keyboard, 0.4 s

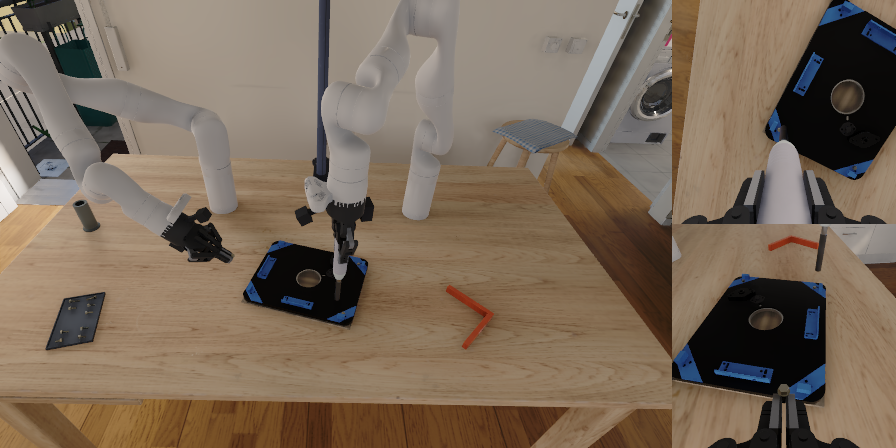R -259 667 663, 78 62 -7, -9 0 -100, 3. L 32 543 567, -2 100 0, -22 -1 98, 30. Camera 783, 2 64 77, 100 -4 0

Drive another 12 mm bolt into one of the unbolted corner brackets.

R> x3 L> a71 r25 w31 e5 j5 x29
